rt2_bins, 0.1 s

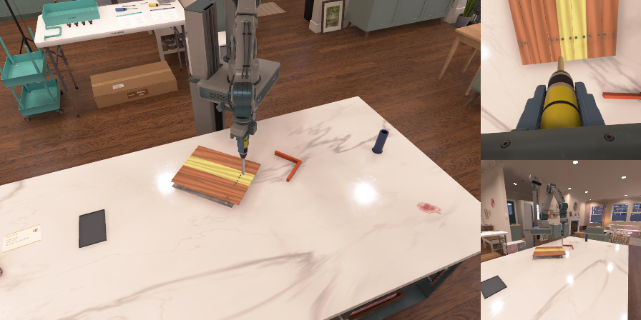R 268 -466 255, 0 1 -100, 0 100 1, 32. Base. Camera 631 -1258 1047, -30 64 -70, 91 42 -1

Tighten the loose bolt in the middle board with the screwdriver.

0 124 124 122 128 128 129 204 128 128 128
